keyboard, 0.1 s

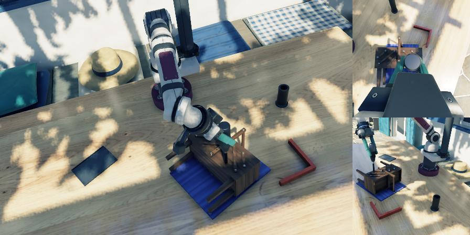R 38 702 537, 44 85 29, 54 0 -84, 32. Camera 947, -11 74 66, 99 14 0

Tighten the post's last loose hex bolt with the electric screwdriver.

> r2 x32
